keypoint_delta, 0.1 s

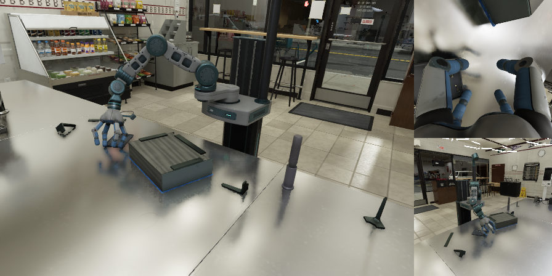R -424 561 1127, -5 86 -50, -76 -36 -54, 86, tips 0 -53 157, 52 0 158, 0 52 157, -52 0 157. Base. Camera 1358, 2 41 91, 100 -5 0

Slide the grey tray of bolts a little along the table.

R500500501504502504494499498t500494501i500500500m500500500r493500501 B500500500
